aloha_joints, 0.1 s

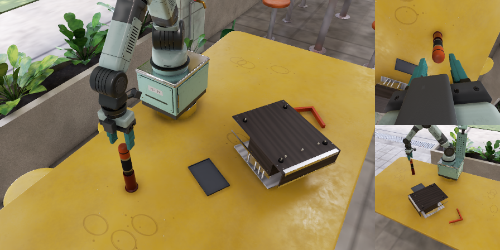R joints 60 30 -15 108 11 43 -2, 141 -464 242, 0 0 -100, -99 -17 0, 52. Camera 673 -879 911, -42 60 -68, 82 57 0
[1.050, 0.527, -0.266, 1.891, 0.195, 0.752, -0.030, 0.56]

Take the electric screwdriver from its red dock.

[1.062, 0.572, -0.252, 1.910, 0.214, 0.690, -0.048, 0.56]
